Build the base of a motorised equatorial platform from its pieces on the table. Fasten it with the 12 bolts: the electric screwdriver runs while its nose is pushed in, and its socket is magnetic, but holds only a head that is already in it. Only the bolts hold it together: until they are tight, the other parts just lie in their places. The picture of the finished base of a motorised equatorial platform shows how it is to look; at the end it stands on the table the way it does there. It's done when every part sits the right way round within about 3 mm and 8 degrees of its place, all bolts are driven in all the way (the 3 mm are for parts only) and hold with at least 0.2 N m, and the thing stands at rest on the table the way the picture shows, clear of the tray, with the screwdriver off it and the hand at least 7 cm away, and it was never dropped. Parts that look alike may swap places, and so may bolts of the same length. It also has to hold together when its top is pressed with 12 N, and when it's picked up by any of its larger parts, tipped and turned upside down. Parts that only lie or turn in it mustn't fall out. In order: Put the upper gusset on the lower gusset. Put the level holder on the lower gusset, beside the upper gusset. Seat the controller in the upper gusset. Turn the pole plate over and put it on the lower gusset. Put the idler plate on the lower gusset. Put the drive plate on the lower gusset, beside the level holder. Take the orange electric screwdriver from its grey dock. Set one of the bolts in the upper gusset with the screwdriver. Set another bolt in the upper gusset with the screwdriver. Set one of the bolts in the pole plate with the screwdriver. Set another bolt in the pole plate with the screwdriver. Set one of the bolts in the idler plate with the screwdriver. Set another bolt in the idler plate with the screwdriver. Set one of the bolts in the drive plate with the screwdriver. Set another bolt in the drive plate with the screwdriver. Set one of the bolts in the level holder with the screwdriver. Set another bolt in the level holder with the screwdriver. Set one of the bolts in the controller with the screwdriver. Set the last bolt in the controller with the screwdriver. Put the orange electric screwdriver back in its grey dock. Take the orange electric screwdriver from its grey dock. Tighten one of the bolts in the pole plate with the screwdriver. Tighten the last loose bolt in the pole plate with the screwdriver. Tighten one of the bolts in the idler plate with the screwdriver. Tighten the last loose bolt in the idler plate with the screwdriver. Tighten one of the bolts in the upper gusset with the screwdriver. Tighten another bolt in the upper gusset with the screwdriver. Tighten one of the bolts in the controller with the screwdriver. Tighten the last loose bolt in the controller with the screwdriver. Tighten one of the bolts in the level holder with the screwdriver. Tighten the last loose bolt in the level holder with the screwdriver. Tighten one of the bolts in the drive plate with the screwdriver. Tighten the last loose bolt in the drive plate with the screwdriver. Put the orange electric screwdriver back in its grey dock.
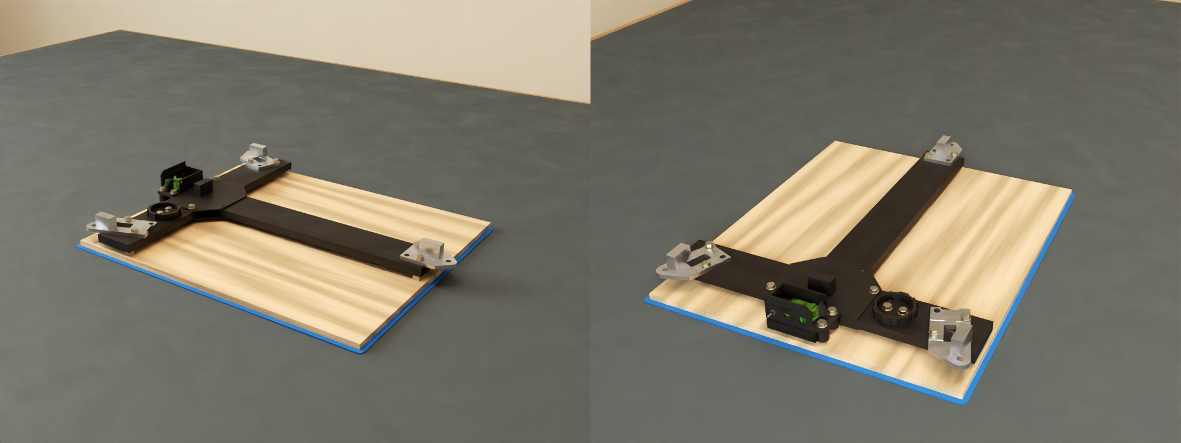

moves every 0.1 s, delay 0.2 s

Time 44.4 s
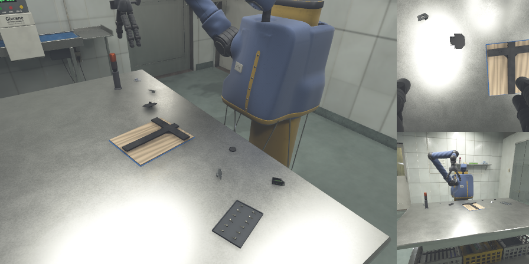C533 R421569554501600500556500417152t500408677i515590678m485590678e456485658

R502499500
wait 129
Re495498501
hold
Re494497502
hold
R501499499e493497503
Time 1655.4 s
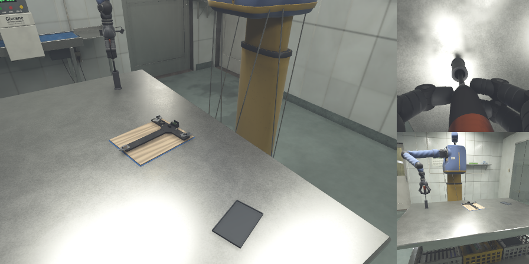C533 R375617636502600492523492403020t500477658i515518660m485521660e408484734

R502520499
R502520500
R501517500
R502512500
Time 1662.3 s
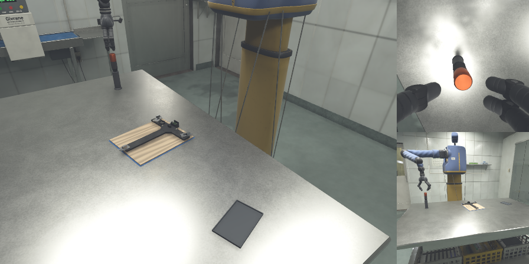C533 R375601636502600492523492403062t500457669i515542670m485542670e411479738

hold
hold
hold
hold
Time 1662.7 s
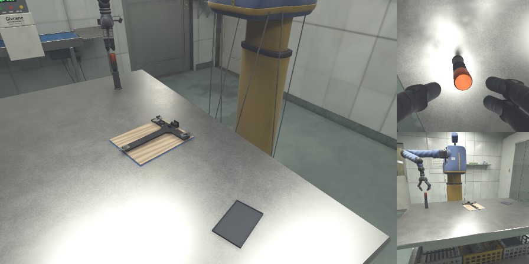C533 R375601636502600492523492403062t500457669i515542670m485542670e411479738

done
